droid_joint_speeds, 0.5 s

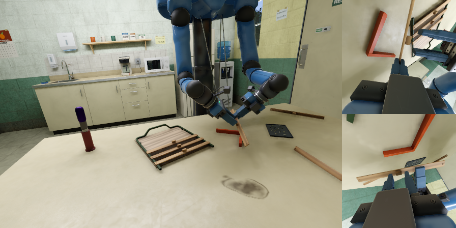R joints 9 13 84 47 -95 110, 536 -122 125, 11 72 -68, -93 32 19, 31. L joints -17 25 66 44 -99 6, 483 -69 113, -34 -61 -71, -12 -72 68, 3. Torso joints 715. Base. Camera 1150 -503 412, -93 16 -33, 20 98 -8

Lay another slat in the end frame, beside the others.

[-0.04, 0.00, -0.05, -0.01, 0.08, -0.02, 0.67, 0.00, 0.00, 0.00, 0.00, 0.00, 0.00, 1.00, 0.000, 0.000, 0.000, 0.000]
